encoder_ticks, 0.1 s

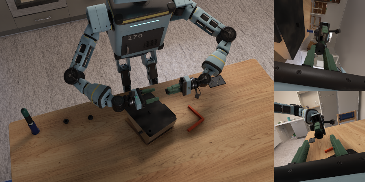R joints 60 42 -58 94 148 -47 88, 471 -58 999, 1 100 0, 100 -1 0, 56. L joints 84 44 -93 95 -2 38 -29, 467 31 991, -1 -100 -7, -9 -7 99, 22. Torso joints 473. Base. Camera 1402 -428 2300, -59 17 -79, 31 95 -2
2728,2524,1382,3115,3731,1511,3044,56,3001,2543,992,3125,2020,2475,1718,22,473,0,0,2048

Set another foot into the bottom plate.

2729,2525,1383,3116,3731,1510,3044,56,2996,2513,995,3115,2075,2467,1716,0,472,0,0,2048
